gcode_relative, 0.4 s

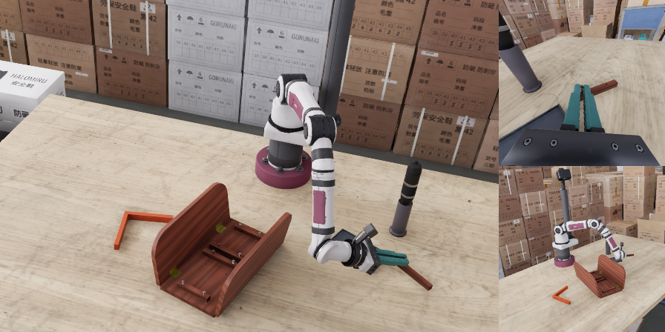R 307 375 33, -47 81 -34, 88 45 -16, 6. Camera 1606 226 1195, -79 -16 -59, -25 97 7

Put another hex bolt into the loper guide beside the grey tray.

G91 G1 X-0.6 Y1.6 Z-0.2 A0.0 B0.0 C0.0 S0.3
